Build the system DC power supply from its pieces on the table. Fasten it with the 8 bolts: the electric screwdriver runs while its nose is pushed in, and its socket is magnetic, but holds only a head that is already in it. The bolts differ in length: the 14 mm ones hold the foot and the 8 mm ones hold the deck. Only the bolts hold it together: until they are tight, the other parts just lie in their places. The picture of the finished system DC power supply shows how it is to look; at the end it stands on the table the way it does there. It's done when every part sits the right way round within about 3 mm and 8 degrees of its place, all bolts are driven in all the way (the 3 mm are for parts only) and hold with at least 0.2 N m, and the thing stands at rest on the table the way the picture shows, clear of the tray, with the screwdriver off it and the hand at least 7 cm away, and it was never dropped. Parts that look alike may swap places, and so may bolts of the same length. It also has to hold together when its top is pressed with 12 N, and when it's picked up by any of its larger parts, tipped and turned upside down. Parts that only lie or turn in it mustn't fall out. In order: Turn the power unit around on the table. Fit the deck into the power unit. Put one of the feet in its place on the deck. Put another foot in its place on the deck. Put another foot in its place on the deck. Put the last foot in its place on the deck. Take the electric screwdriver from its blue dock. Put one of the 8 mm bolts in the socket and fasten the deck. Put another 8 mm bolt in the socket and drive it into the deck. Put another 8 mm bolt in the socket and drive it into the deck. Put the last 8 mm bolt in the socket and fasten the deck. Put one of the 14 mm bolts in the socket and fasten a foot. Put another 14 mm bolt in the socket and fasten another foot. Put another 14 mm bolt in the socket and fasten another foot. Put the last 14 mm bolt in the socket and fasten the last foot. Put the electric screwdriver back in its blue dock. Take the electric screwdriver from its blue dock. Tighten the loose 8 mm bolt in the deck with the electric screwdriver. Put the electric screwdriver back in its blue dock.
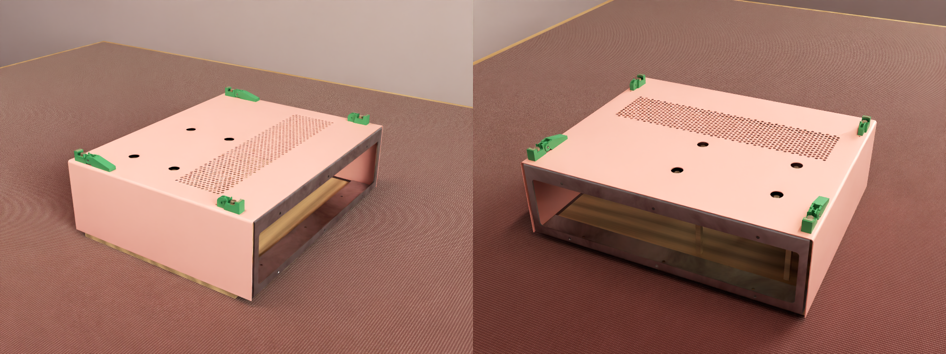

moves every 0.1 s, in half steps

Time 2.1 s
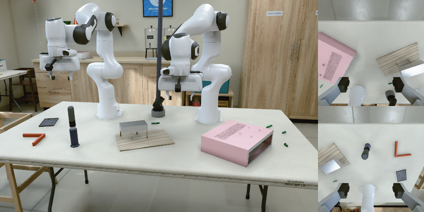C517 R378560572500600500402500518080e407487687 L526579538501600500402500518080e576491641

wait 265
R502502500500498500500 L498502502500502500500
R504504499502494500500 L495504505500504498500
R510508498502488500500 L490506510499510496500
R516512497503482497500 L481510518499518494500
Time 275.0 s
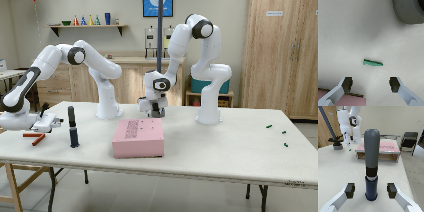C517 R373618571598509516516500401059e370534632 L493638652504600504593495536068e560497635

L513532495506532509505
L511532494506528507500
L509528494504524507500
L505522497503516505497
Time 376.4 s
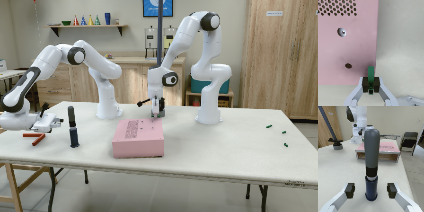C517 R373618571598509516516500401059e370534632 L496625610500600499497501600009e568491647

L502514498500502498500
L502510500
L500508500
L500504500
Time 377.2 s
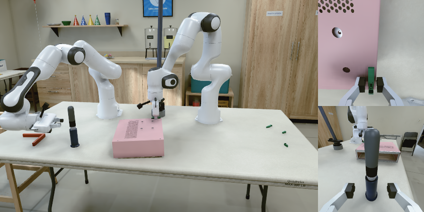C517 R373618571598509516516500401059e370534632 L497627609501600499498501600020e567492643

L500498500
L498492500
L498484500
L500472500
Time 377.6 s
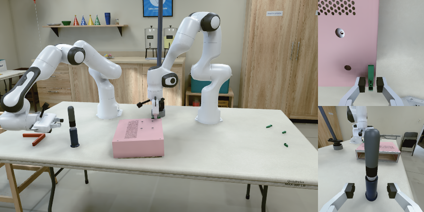C517 R373618571598509516516500401059e370534632 L496625610501600499498501600020e568491645

L502466500
L500470500
L500480500
L498488500
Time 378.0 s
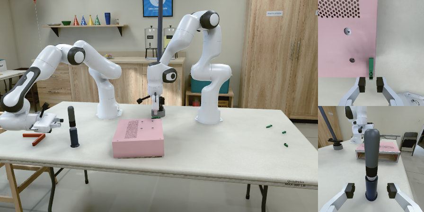C517 R373618571598509516516500401059e370534632 L497619609501600499498501600020e569489655

hold
hold
hold
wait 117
L502490500
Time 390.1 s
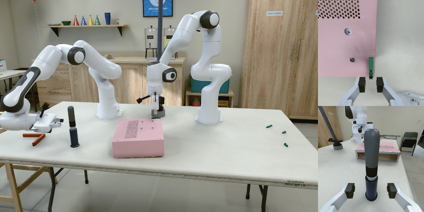C517 R373618571598509516516500401059e370534632 L496619609501600499498501600020e569489655

L505480497500498500505
L523486483502490500500
L545500464502478500500
L568510446504472501500
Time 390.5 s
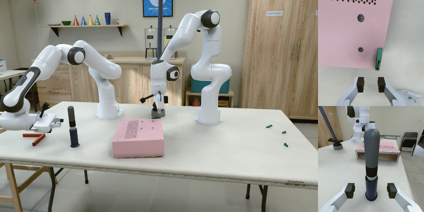C517 R373618571598509516516500401059e370534632 L503617604501600500487500599025e570489660

L579514440504470501500
L585516437504468499500
L585514437504470499503
L587512438502472500500
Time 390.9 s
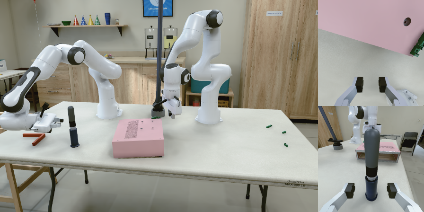C517 R373618571598509516516500401059e370534632 L521620590499600504465496594028e572489656

L588512444502474500500
L589510448502476498500
L591508450502476498503
L594508453504478499500
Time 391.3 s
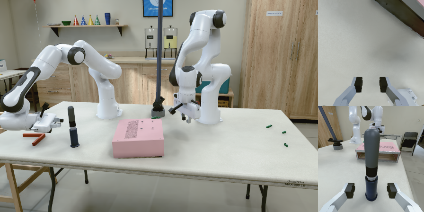C517 R373618571598509516516500401059e370534632 L538622580499600505450495587031e575489651

L595508455504478499500
L595510457502478498500
L596512459502478498503
L597512465502480498500
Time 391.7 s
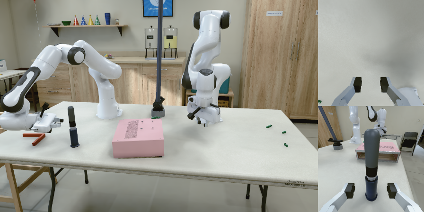C517 R373618571598509516516500401059e370534632 L562624570498600508435493576034e580489645

L598510469502480498500
L598510471503478497500
L601510474503478497503
L604510478502478498500
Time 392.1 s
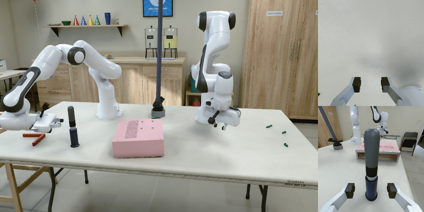C517 R373618571598509516516500401059e370534632 L583626564498599510424492564037e586491639

L604510478502478498500
L604512482503478497500
L607510483503478497503
L608510487503476497500e542512479
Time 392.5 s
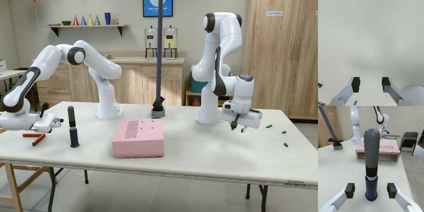C517 R373618571598509516516500401059e370534632 L606629560498599512414492551040e593493634

L604512488503476495500
L604514490503474495500
L605516492503474497500
L603516494503472497500
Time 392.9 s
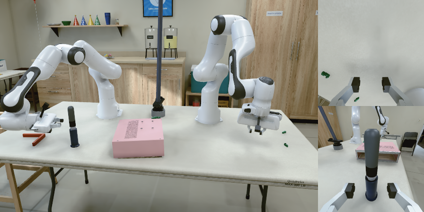C517 R373618571598509516516500401059e370534632 L629632558497599514406492533040e602496628

L602516499505470495500
L601516503505468493500
L601516505505466493500
L597516504505464495500
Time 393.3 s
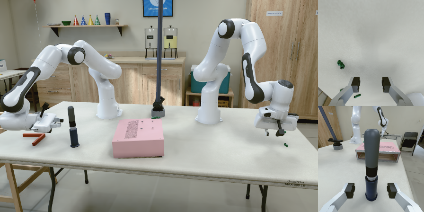C517 R373618571598509516516500401059e370534632 L651635559497598518400495508040e610502623

L594516500505464495500
L587512487505468493500
L577510475505474493500
L554508474503484495500
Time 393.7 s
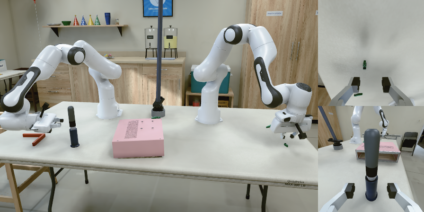C517 R373618571598509516516500401059e370534632 L669638556496598521401499485040e617509617

L533506481502490498500
L514502489
hold
hold
hold
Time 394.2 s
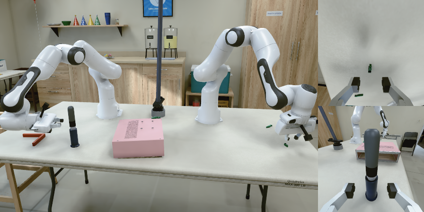C517 R373618571598509516516500401059e370534632 L672639554496598521402500482040e619511615

hold
hold
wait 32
L500500500500500500497
L500502502498502500507
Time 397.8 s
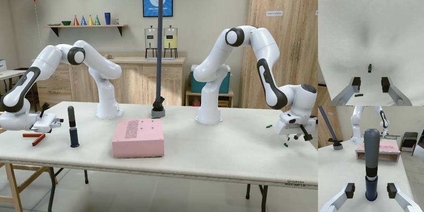C517 R373618571598509516516500401059e370534632 L672639554496598521402500483037e619511615

L498506509494502499490
L496514519487504499500
L496522529483508497487
L497526535479510498500
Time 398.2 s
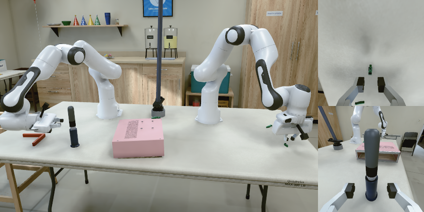C517 R373618571598509516516500401059e370534632 L671642559498599511401500487024e620510618

L495526536479510498500
L498518529483508498500
L498512517489506498500
L499504506
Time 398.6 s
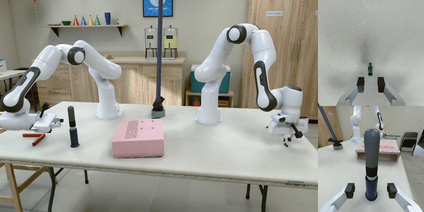C517 R373618571598509516516500401059e370534632 L670646564500600500400500493024e622508621

L500502502
hold
hold
hold
L500500500
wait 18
L500502500
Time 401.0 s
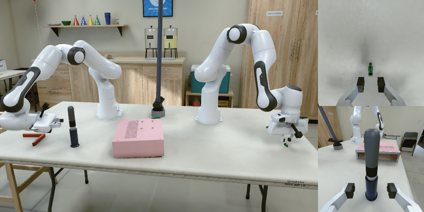C517 R373618571598509516516500401059e370534632 L671646564500600501400500493024e622509621

L500510500
L500518502
L500522502
L502520500
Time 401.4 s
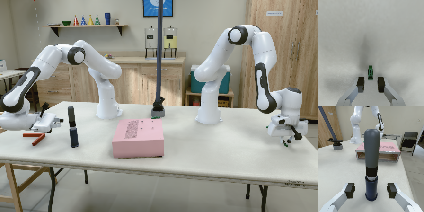C517 R373618571598509516516500401059e370534632 L671648564500600501400500493024e624510620

L500516498
L500512500
L500506498
L500504500
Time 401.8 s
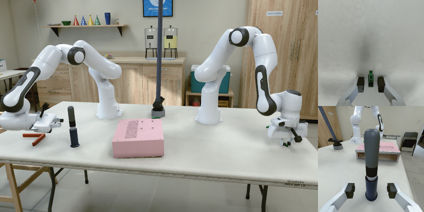C517 R373618571598509516516500401059e370534632 L671652564500600501400500493024e625512619

hold
L500500500500500500476
L500500500
hold
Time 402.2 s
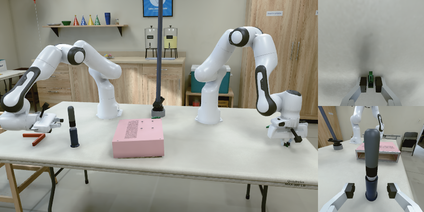C517 R373618571598509516516500401059e370534632 L671652563500600500400500493009e625512618

hold
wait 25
L500496500
L500486500
L496476501498506500500
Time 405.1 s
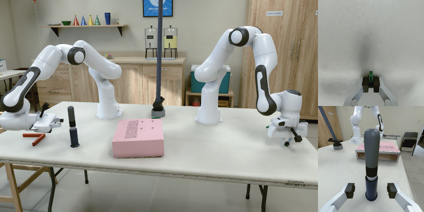C517 R373618571598509516516500401059e370534632 L671650564500600501400500493009e624511619

L486472503500516500500
L475476505500524500500
L465482508500532500500
L463488508500536500500
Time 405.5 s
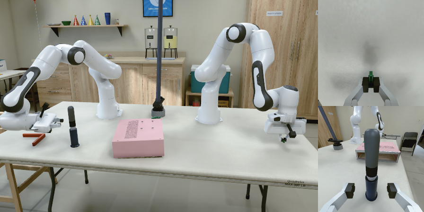C517 R373618571598509516516500401059e370534632 L666645565500600500401500510008e622507623

L460488503500536500500
L460488503500536500500
L457488501500538500500
L456488503500538500500
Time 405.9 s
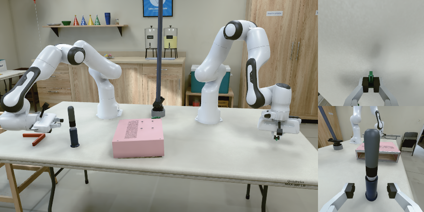C517 R373618571598509516516500401059e370534632 L658643565500600500406500535008e618503626

L454488504502536500500
L453488502500536500500
L451488500500538502500
L449486501500536502500
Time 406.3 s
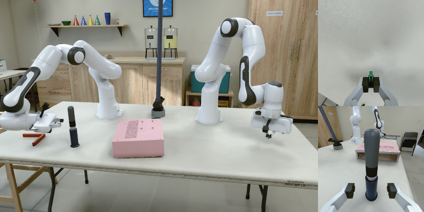C517 R373618571598509516516500401059e370534632 L647640566501600500422501563008e614500629

L447488499502536500500
L442488498500538500500
L438488499500538502500
L438486499500536500500
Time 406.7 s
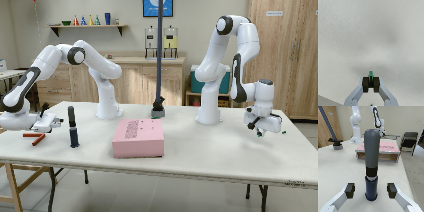C517 R373618571598509516516500401059e370534632 L636638566501600500440500580008e609497631

L437488501502536500500
L435488502502538500500
L433488500500538502500
L429488501500536502500
